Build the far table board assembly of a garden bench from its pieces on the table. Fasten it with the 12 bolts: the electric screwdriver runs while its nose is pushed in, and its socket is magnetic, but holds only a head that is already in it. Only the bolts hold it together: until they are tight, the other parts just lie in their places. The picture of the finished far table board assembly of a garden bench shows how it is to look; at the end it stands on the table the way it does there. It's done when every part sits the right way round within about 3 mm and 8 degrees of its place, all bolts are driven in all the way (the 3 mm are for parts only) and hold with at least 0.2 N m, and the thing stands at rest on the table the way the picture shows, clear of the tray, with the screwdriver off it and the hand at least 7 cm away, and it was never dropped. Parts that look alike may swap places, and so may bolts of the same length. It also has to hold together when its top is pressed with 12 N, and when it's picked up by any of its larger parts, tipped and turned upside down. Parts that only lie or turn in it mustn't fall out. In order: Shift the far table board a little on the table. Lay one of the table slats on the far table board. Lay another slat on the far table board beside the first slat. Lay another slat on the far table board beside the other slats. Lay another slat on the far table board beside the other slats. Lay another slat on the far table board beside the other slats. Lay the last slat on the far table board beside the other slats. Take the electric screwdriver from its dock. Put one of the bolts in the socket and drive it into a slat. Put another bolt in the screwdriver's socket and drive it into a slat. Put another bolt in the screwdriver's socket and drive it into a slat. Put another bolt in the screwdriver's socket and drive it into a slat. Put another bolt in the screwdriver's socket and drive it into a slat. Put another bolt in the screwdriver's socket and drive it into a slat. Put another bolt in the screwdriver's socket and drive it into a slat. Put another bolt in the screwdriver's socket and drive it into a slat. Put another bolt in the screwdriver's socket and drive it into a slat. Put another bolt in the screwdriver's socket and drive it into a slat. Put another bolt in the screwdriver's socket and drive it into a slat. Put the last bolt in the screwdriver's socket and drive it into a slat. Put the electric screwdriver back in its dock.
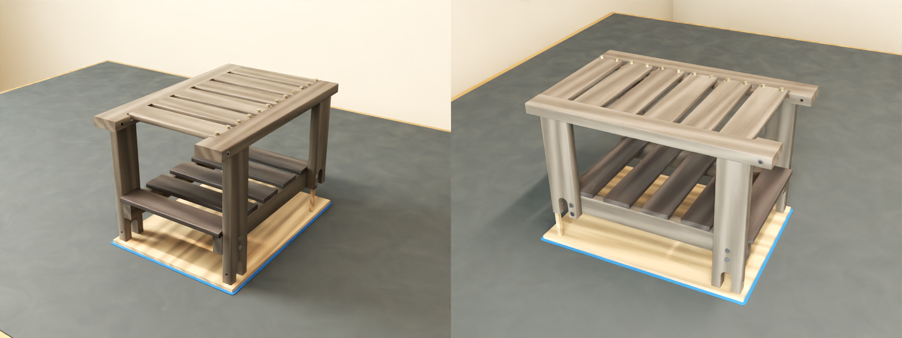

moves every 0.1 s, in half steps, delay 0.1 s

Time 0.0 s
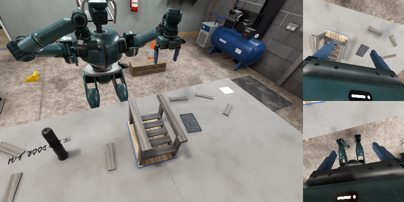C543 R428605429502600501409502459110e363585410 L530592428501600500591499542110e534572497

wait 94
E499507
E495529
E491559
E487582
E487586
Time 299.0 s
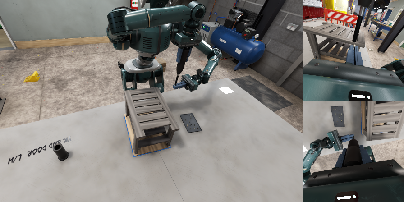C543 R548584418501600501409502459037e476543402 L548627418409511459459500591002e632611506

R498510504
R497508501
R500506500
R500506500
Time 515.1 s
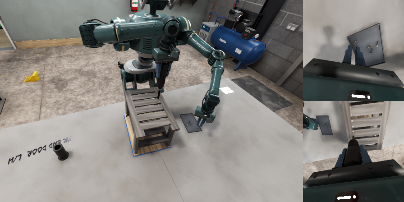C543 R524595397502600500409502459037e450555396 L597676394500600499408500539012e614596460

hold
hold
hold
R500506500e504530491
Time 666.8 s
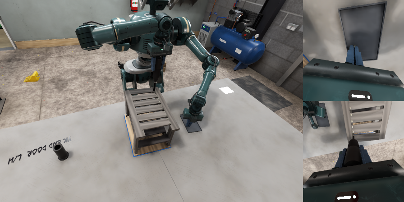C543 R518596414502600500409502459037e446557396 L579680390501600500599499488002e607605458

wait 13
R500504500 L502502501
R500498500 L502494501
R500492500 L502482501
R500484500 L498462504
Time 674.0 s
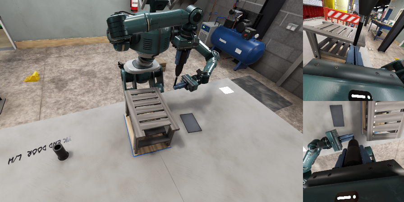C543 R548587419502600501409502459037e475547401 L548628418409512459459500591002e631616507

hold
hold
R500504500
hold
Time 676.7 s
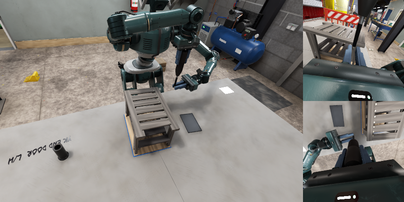C543 R548587419501600501409502459037e476546401 L548627418409511459459500591012e631616507

hold
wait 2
R500492500
R500486500
R499482502 L506500505e507490503
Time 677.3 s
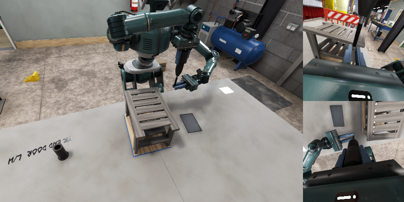C543 R548587418502600501409502459037e475546401 L548627418409511459459500591012e631617507

R499478502 L517498510501500498500
R496476500 L534498517499500487500
R489480500 L550498529499502473500
R470492500 L563494539499506458500
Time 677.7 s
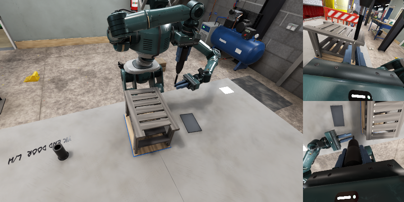C543 R547583419502600501409502459037e475545402 L552627420410515459459502591012e633613510

R445506500e446500489 L571488547499510445500
R424514499 L576484551497512437500
R412518500 L577482552498514436500
R412518500 L576480556502518437500
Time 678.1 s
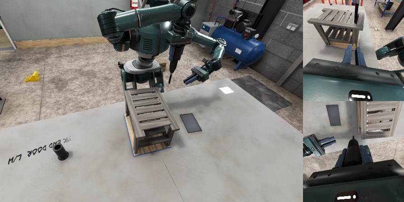C543 R536584418502600501409502459037e465545400 L569624430420547464468518593012e639595519

R419514501 L575476562505522439500
R440514502 L576474565507524440500
R462516503 L577474563507526440500
R482512501e479504502 L580472562511528441500
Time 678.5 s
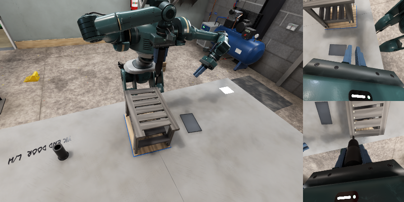C543 R519588418502600501409502459037e448550399 L586618443446580476493524597012e640585526

R496506500 L579470559515528441500
R502502501 L575468558516528446500
L571468558518528449500
L559470548515522463500
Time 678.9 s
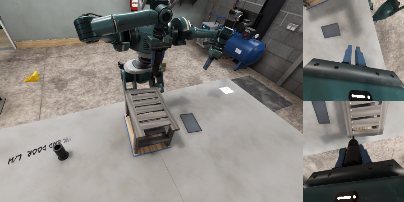C543 R517590419502600501409502459037e446551399 L603610455482598491521512597012e640581526

R500498500 L544476535510514478500
L527486523
L513494510
L503498503
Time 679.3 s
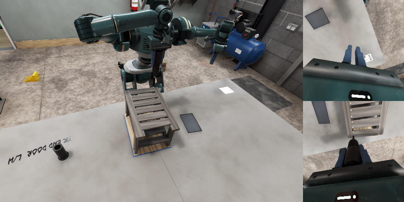C543 R517590419502600501409502459037e446551399 L612604463500600500533500595012e640579528

L501498503
hold
L500498500
hold
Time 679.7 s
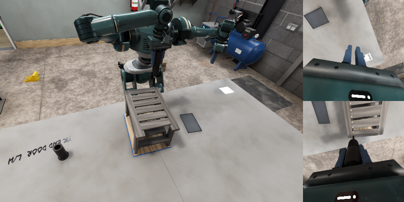C543 R517590419502600501409502459037e446551399 L613604464500600500533500594012e640579529

hold
hold
hold
hold
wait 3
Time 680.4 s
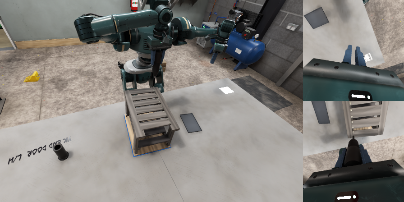C543 R517590419502600501409502459037e446551399 L613604464500600500533500594012e640579528

hold
hold
hold
hold
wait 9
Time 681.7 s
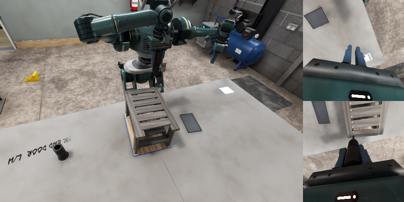C543 R517590419502600501409502459037e446551399 L613604464500600500533500594012e640579528

hold
hold
hold
hold
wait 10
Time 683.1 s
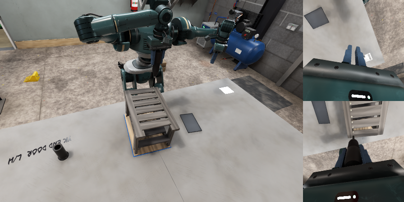C543 R517590419502600501409502459037e446551399 L613604464500600500533500594012e640579528

hold
hold
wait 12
R499498502
R499502508
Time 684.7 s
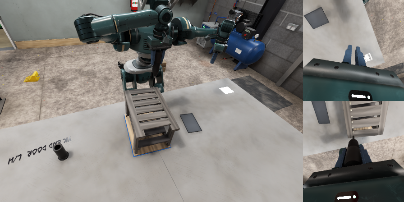C543 R517590419502600501409502459037e446551399 L613604464500600500533500594012e640579528

R498504510
R498504505
R499502502
R500502500
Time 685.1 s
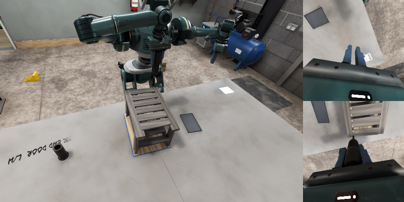C543 R517592420502600501409502459037e446551399 L613604464500600500533500594012e640579528

R500502500
R500502500
hold
hold
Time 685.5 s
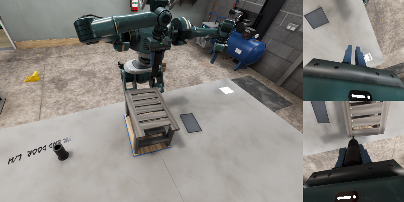C543 R517593420502600501409502459037e446552398 L613604464500600500533500594012e640579528

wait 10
R500500500
R500502500
R500506500
R500508500
R500508500
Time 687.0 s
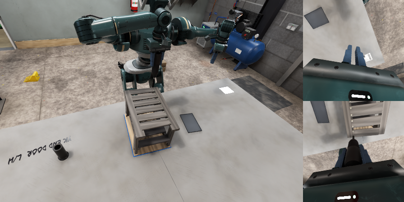C543 R517594420502600501409502459037e446552398 L613604464500600500533500594012e640579528

R500508500
R500508500
hold
R500506500
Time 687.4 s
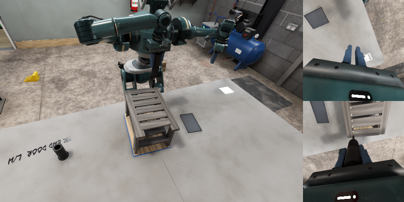C543 R517595420501600501409502459037e446553398 L613604464500600500533500594012e640579528

hold
hold
R500508500e508536486
R500506500
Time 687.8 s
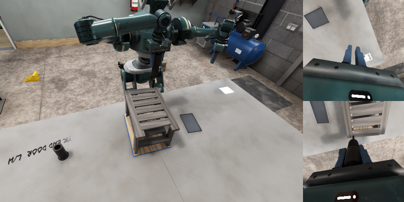C543 R517595420502600501409502459037e446553398 L613604464500600500533500594012e640579528

hold
hold
R500506500
hold
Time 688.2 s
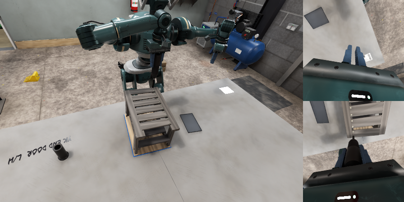C543 R517595420501600500409502459037e447557396 L613604464500600500533500594012e640579528

hold
R500506500
hold
R500510500
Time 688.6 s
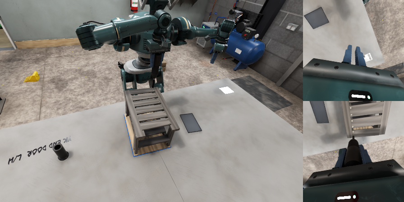C543 R517595420502600501409502459036e447557396 L613604464500600500533500594012e640579528

R500506500
hold
R500506500
hold
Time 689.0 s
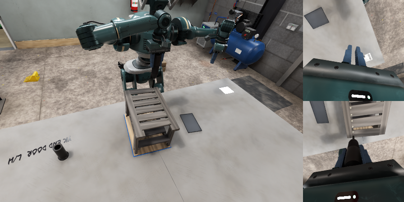C543 R517595420501600500409501459037e447557396 L613604464500600500533500594012e640579528

hold
hold
R500508500
hold
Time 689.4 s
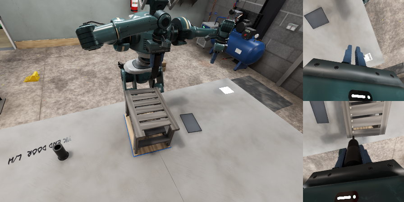C543 R517595420502600501409502459037e447557396 L613604464500600500533500594012e640579528

R500506500
hold
hold
hold
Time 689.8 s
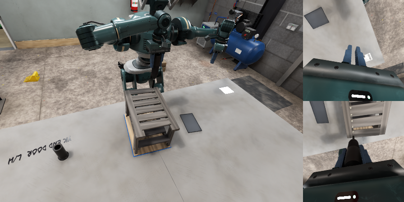C543 R517595420501600500409502459037e447557396 L613604464500600500533500594012e640579528

R500510500
R500506500
hold
R500506500
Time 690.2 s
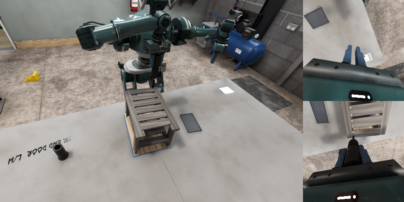C543 R517596420502600500409502459037e447557396 L613604464500600500533500594012e640579528

R500508500
hold
hold
hold
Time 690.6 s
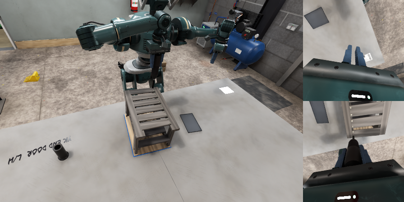C543 R517596420502600500409502459037e447557396 L613604464500600500533500594012e640579528

hold
hold
R500508500
hold
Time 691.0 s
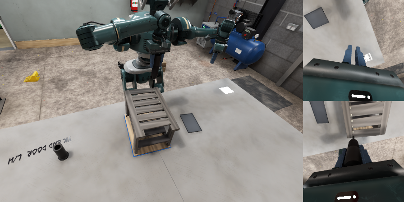C543 R517596420502600501409502459037e447557396 L613604464500600500533500594012e640579528

hold
hold
hold
hold
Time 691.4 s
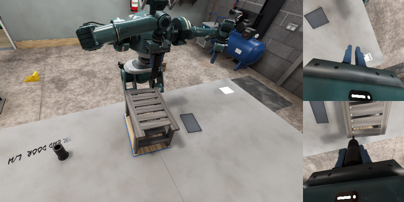C543 R517596420501600500409502459037e447557396 L613604464500600500533500594012e640579528

hold
hold
hold
R500508500
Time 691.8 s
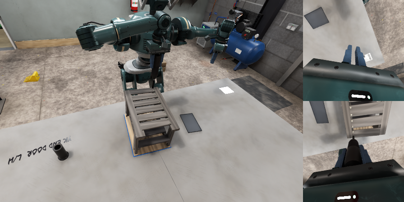C543 R517596420502600500409502459037e447558396 L613604464500600500533500594012e640579528

hold
hold
hold
hold
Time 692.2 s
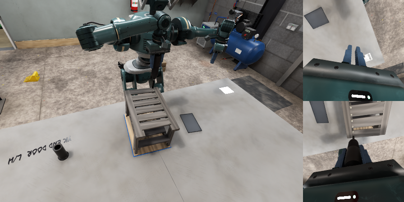C543 R517596420502600501409502459037e447558396 L613604464500600500533500594012e640579528

hold
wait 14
R500506500
R500500500
R500494500
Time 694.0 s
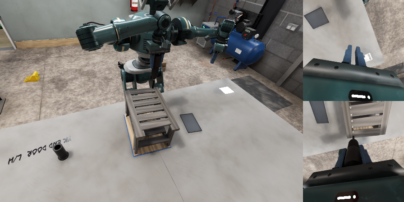C543 R517596420502600501409502459037e447558396 L613604464500600500533500594012e640579528

R500488500
R500480500
R500462500e498472510
R500452500e495456515
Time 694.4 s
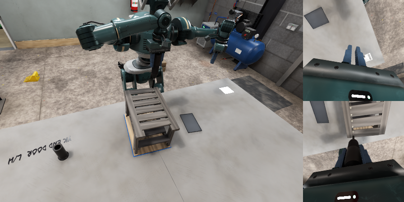C543 R517594420502600501409502459037e447557396 L613604464500600500533500594012e640579528

R499456502
R500466500
R500482500
R500492500
